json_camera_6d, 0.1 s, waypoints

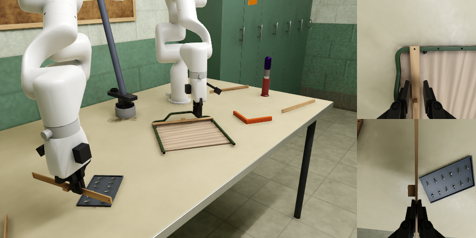R -256 164 740, 7 91 41, 45 -40 80, 3. L 85 -41 1312, 1 93 37, 20 36 -91, 26. Camera 512, -2 -93 -37
{"right": {"position": [-0.256, 0.164, 0.740], "rotation": [-0.888, -0.132, 0.441, 0.455, -0.398, 0.797], "gripper": 0.003}, "left": {"position": [0.085, -0.041, 1.312], "rotation": [0.979, -0.085, 0.187, 0.205, 0.363, -0.909], "gripper": 0.026}}

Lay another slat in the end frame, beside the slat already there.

{"right": {"position": [-0.225, 0.144, 0.778], "rotation": [-0.978, 0.028, 0.209, 0.170, -0.479, 0.861], "gripper": 0.000}, "left": {"position": [0.095, -0.054, 1.282], "rotation": [0.993, 0.007, 0.121, 0.112, 0.322, -0.940], "gripper": 0.026}}
